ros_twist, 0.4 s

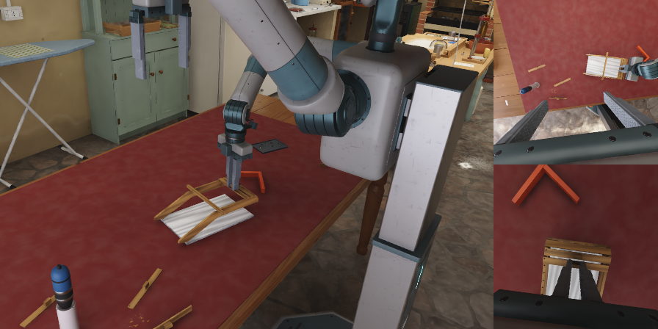R 454 16 857, 0 0 -100, -96 28 0, 17. L 438 348 1322, 0 0 -100, 0 -100 0, 128. Camera -262 1065 1594, 48 -75 -46, -82 -56 6

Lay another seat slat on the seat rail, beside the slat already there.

right_twist: {linear: {x: -0.001, y: -0.001, z: 0.000}, angular: {x: 0.00, y: 0.00, z: 0.00}}
right_gripper: {position: 0.032}
left_twist: {linear: {x: 0.000, y: 0.000, z: 0.000}, angular: {x: 0.00, y: 0.00, z: 0.00}}
left_gripper: {position: 0.128}
